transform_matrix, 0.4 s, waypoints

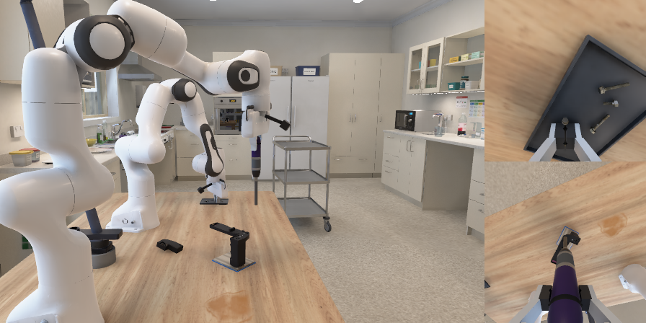R 519 -32 393, 0 0 -100, -34 -94 0, 30. L 375 687 15, 0 0 -100, -42 91 0, 2. Camera 425 -1118 524, 5 99 -16, 100 -5 0
right matrix: 0.940 -0.342 0.002 0.519 -0.342 -0.940 0.000 -0.032 0.002 0.000 -1.000 0.393; gripper: 0.030
left matrix: -0.909 -0.417 -0.002 0.375 -0.417 0.909 -0.001 0.687 0.002 0.000 -1.000 0.015; gripper: 0.002

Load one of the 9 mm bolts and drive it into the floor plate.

right matrix: 0.943 -0.332 -0.004 0.519 -0.332 -0.943 0.003 -0.031 -0.005 -0.001 -1.000 0.394; gripper: 0.000
left matrix: -0.899 -0.437 -0.017 0.375 -0.436 0.899 -0.040 0.686 0.033 -0.028 -0.999 0.030; gripper: 0.000
